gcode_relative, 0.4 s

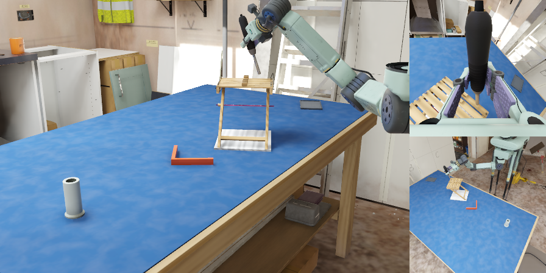R 859 -345 337, 70 -53 -49, -45 -85 27, 28. Base. Camera 27 1085 529, 56 -77 -32, -81 -58 -1

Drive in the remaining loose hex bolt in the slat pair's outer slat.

G91 G1 X60.2 Y29.3 Z12.1 A5.6 B-10.4 C-0.6 S0.7
